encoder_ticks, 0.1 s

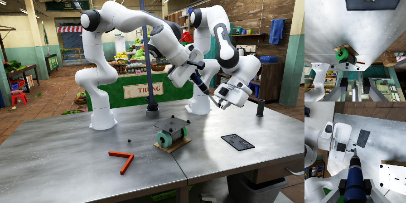R joints 7 3 36 120 47 38 -9, 490 93 360, 0 64 -77, 31 -73 -61, 31. L joints 13 -3 -8 146 55 49 53, 490 243 200, -1 -62 -79, 100 0 -1, 27. Camera 1300 -319 541, -92 23 -31, 25 97 -5
2124,2077,2457,3419,2581,2484,1949,31,2197,2013,1956,3711,2672,2603,2655,27

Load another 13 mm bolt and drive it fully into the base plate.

2122,2070,2455,3419,2587,2491,1946,0,2195,2010,1954,3711,2667,2607,2657,27
